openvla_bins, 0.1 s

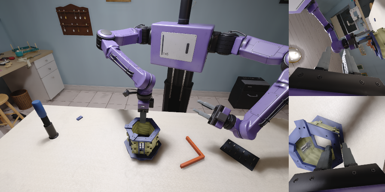R -6 112 696, -4 85 52, 7 -52 85, 29. L 244 47 625, -86 -46 21, -48 88 -3, 33. Base. Camera 620, 1 -83 -56

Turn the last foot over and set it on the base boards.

126 122 125 128 128 128 80 128 128 128 128 128 128 90 128 128 128
